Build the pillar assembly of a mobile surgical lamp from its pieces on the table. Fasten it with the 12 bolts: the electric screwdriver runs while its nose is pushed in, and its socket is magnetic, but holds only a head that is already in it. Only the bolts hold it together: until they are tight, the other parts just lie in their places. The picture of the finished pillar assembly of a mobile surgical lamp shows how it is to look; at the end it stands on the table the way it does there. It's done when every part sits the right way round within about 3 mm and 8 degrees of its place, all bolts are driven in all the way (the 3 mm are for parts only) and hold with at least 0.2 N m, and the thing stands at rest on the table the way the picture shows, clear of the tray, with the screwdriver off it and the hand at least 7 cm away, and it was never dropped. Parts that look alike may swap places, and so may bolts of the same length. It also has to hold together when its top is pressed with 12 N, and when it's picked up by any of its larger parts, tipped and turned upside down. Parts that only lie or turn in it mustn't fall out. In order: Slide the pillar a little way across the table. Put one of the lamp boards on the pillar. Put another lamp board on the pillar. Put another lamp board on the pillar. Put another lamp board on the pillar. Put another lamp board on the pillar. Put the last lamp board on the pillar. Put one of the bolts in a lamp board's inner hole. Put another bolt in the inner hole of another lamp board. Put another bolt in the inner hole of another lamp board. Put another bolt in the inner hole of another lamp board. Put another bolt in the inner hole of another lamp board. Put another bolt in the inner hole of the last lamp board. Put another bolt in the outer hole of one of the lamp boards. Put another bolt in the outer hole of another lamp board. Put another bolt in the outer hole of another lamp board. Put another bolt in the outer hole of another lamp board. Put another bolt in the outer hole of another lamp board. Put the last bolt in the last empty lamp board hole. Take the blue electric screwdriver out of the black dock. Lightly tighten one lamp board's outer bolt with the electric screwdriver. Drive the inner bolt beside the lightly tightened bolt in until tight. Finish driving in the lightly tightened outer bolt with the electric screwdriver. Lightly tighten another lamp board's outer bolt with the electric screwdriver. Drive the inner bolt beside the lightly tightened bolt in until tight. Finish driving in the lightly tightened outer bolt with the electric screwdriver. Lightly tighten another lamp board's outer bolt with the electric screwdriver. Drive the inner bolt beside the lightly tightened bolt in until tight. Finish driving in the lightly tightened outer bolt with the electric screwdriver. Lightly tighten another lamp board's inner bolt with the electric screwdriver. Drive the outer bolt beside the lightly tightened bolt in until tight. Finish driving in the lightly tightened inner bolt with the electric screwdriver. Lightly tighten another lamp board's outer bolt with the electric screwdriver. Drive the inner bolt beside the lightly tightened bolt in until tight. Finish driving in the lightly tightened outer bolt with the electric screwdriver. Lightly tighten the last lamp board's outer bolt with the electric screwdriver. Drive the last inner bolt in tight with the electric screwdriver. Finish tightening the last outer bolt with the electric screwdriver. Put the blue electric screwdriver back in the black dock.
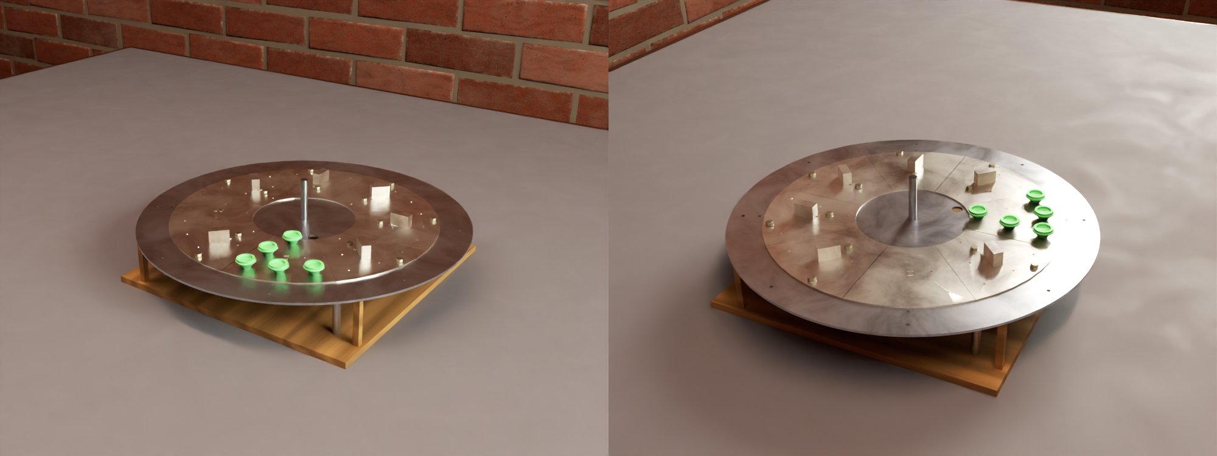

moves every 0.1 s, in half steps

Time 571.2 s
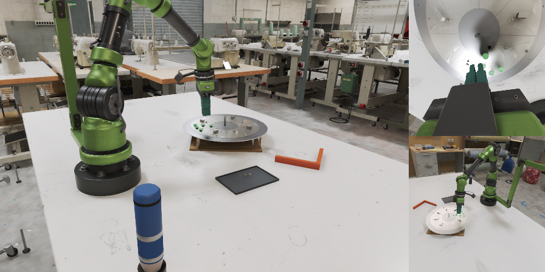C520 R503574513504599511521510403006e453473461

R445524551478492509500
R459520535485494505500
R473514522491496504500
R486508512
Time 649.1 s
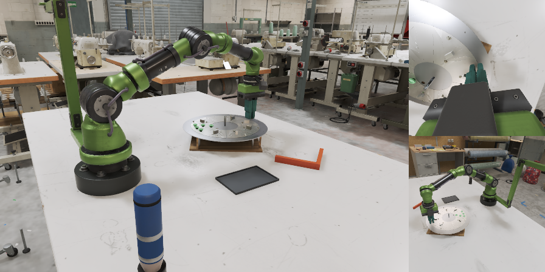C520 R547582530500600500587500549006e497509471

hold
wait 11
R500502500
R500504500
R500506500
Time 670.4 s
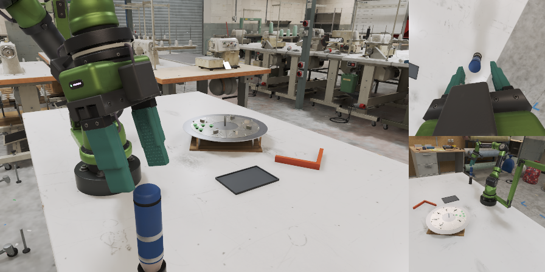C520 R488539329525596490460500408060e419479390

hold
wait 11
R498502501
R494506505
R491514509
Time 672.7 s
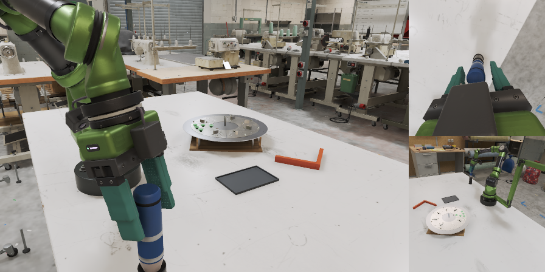C520 R490557330525596490461500408060e418483385

R509530496
R507522496
R504516498
R502508499
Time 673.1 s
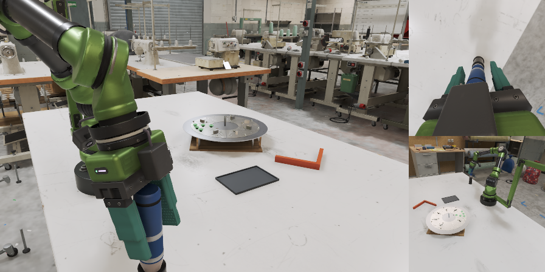C520 R491562330525596490460500408060e419485383

hold
hold
R500500500499500498460
R500500500499500498460
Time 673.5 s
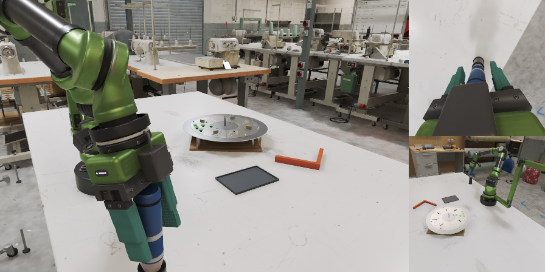C520 R491563330525596489460500408060e419485383

R500500500500500500460
hold
R500500500500500500460
R500500500500500500460
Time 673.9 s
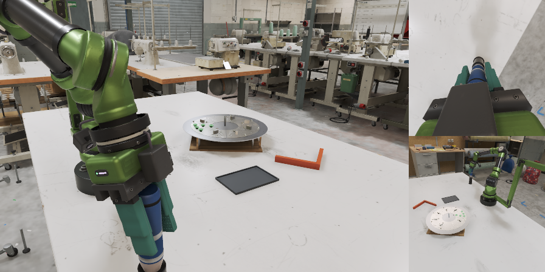C520 R491563330525596490460500408038e419485383

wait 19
R500496500
R500490500
R500480500
R502470499
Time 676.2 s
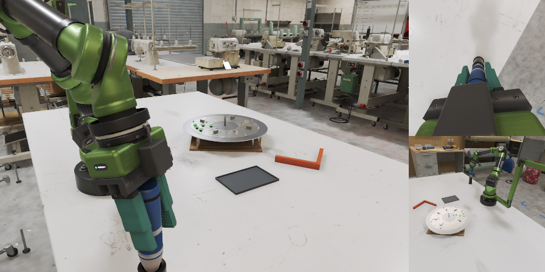C520 R491561330525596489460500408038e419485383

R502464499
R502460499
R500454500
R500446500
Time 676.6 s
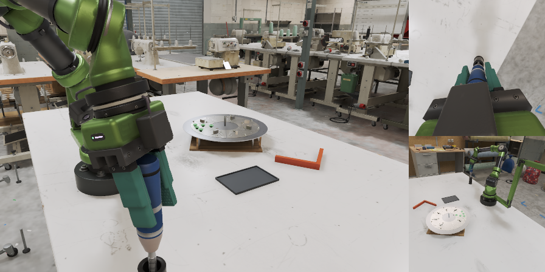C520 R492551330525596489460500408038e420483386

R500438500
R500438500
R499448498
R499462498
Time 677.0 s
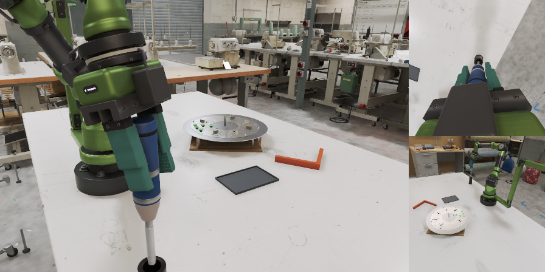C520 R491539329525596489460500408038e421480389

R500480500
hold
hold
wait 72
R504498507500498500500
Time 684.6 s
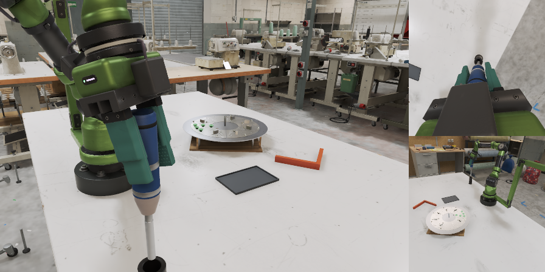C520 R491538329525596489461500408038e421479390

R507496519501494502500
R512494539504490503500
R517494558504484503500
R524492577504476503500
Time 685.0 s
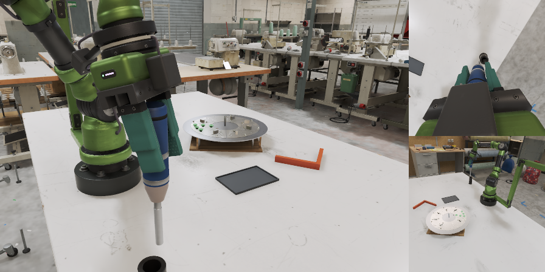C520 R494537337525597493468501405038e421478392

R530492592504472505500
R529494600505472506500
R527496600505472506500
R525498601505470506500
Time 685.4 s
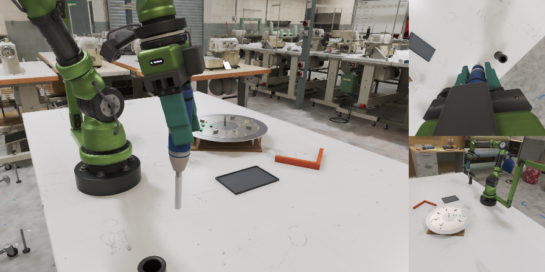C520 R500536358522598501488503401038e422474399

R524500599505470506500
R524498599504472507500e504496509
R523496598503472505500
R523496598502472504500
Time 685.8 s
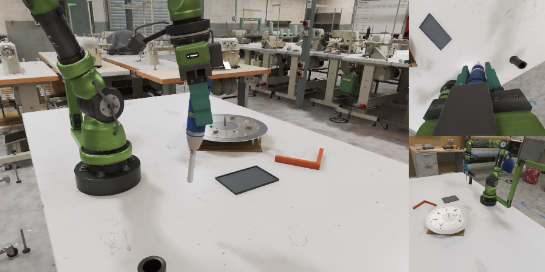C520 R506536380516598507510506401038e423473401

R523496598500472504500
R522496599500472504500
R520496599500472504500
R519498598500472504500
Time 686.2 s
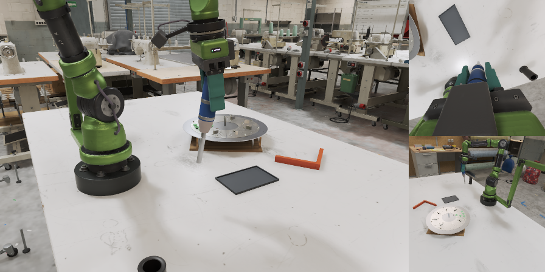C520 R511536402511599510531506405038e427471404

R519500598500472504500
R517502599501470502500e532492511
R518504600501470502500
R517504599500472500500
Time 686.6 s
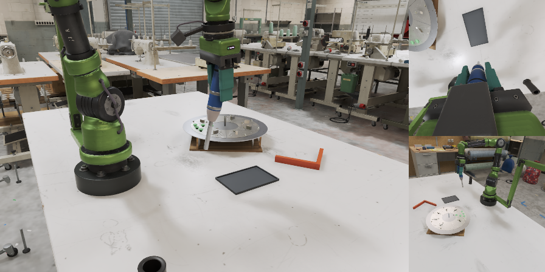C520 R515536423506599512551507414038e435469407

R515502599502472499500
R513502600504470498500
R509506600505470496500
R510506602505470493500
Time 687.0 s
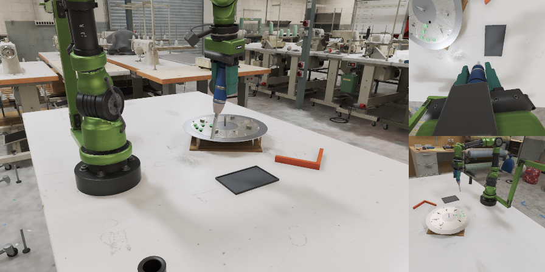C520 R517538446505599514569507428038e441466415

R510504602505470491500
R510504602506468490500
R507504601506468490500
R504508594508472489500
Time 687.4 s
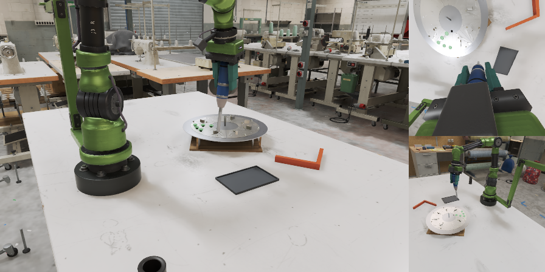C520 R519539468507598519584504446038e445465427

R501514584508474489500
R500520564506480490500
R501524542504488494500
R502522521503494496500
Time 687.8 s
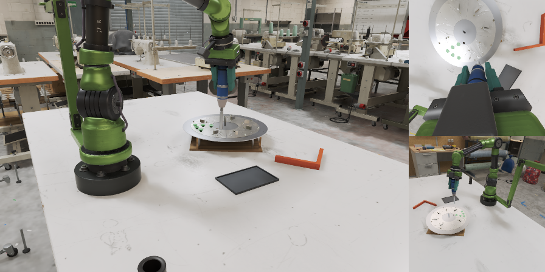C520 R519544483510596525591501459038e447465435

R503516505
R502508499
hold
hold
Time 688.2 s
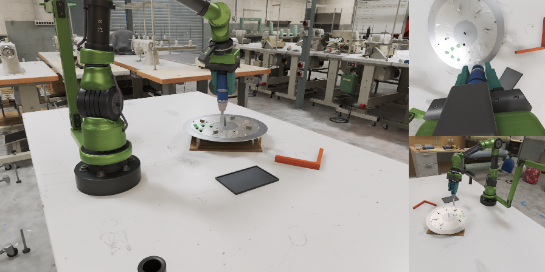C520 R519547484511596526592500460038e447466437

hold
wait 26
R496500497501500497500
R488500495504500494500
R478500491509500487500
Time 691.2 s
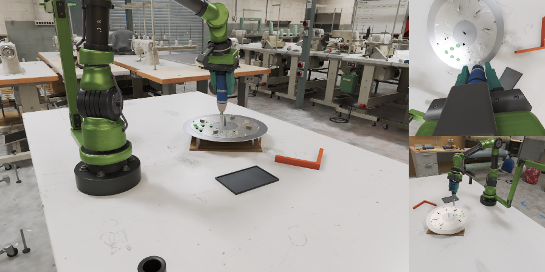C520 R518547483513595527592499460038e446465433

R467500487514500480500
R459502484519500475500
R461504484519500475500
R462508485517500476500
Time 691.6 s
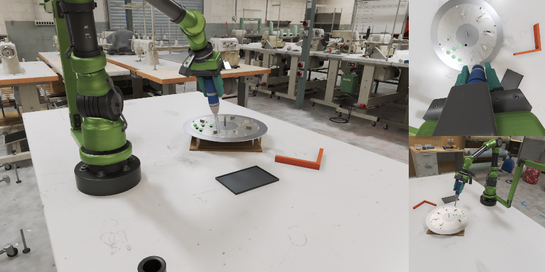C520 R510548480529588538590488459038e440468409

R467510487514500480500
R475510490509500487500
R488508495505500496500
hold
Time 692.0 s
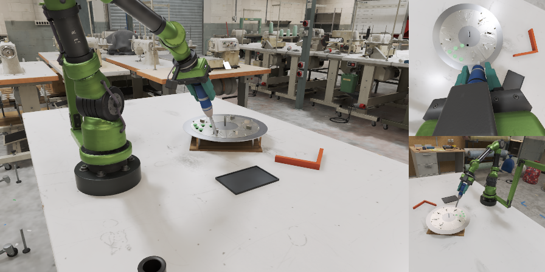C520 R505550478538581545589481458038e434471402

R500500500
hold
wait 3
R500498500501500497500
hold
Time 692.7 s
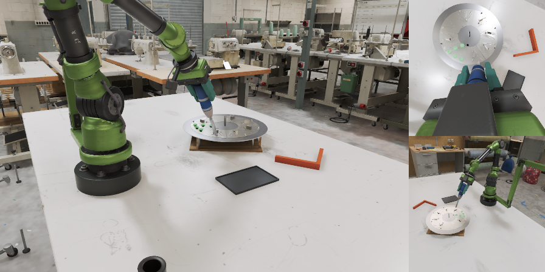C520 R505550478539580545589481458038e434471402

R500500500500500500500
hold
R500498500
hold
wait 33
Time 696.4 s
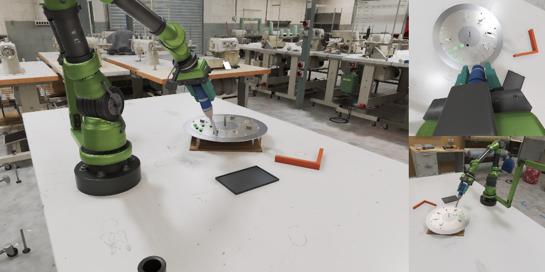C520 R505551478539580545589481458038e434471402

R501502502
R501506502
R500506500
R499504498
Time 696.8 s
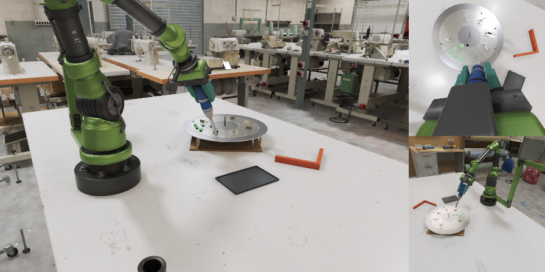C520 R505551478539580545589481458038e434471402

hold
hold
hold
hold
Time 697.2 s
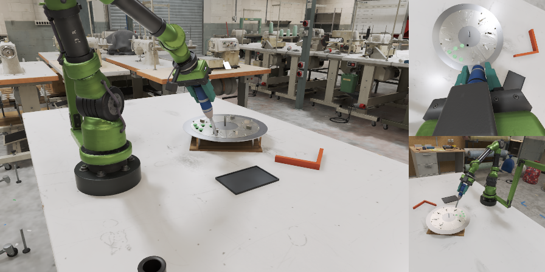C520 R505551478539580545589481458038e434471402

hold
hold
hold
hold
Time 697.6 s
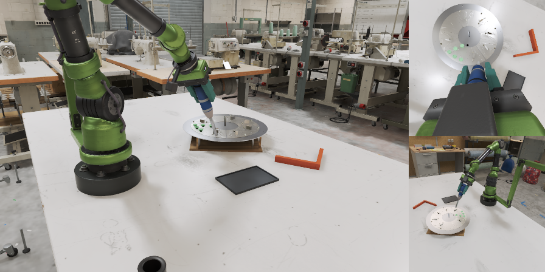C520 R505551478539580545589481458038e434471402

hold
hold
hold
hold
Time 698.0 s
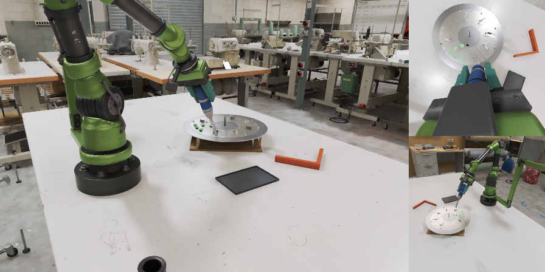C520 R505551478539580545589481458038e434471402

hold
R500502500
R500500500
R502500499
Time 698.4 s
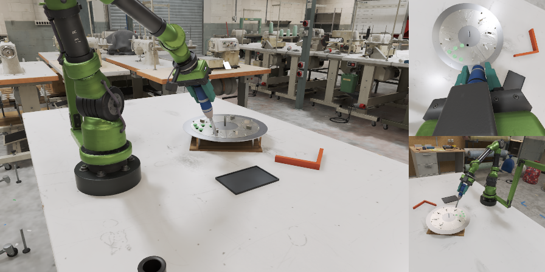C520 R505551478539580545589481458038e434471402

hold
R503500501
R504498503
R508496507495500504500
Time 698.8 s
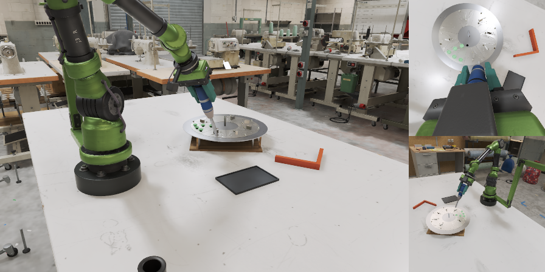C520 R506551478538581545589482458038e435470403

R514494511490500512500
R520494513489500514500
R520494514489500514500
R520494514489500514500
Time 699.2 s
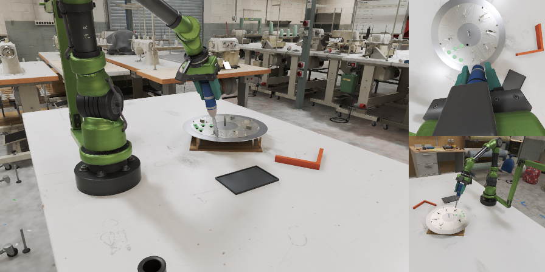C520 R510550481528588538591489459038e441468410

R520496514489500514500
R519496515489500514500
R519496515487500515500
R519498515488500517500
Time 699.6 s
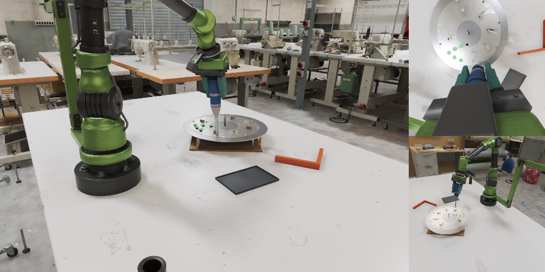C520 R514550485517594529592496460038e445465424

R520498513490500516500
R513498509494500510500
hold
hold
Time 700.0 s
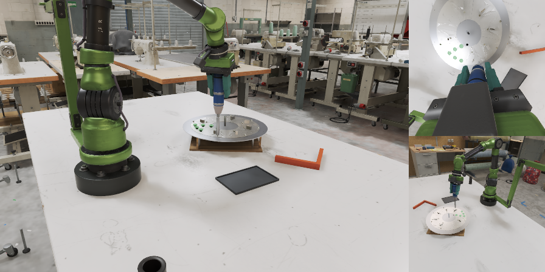C520 R516550486511596526592500460038e446466437

R498500496
hold
R497498499
hold
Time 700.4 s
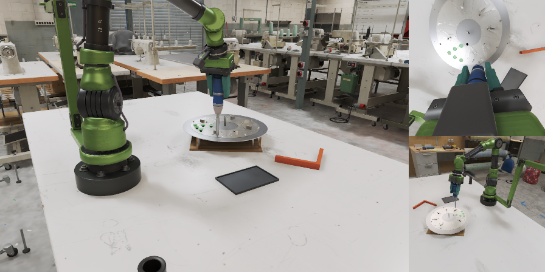C520 R516550486511596526592500460038e446465436

R500500500
hold
hold
hold
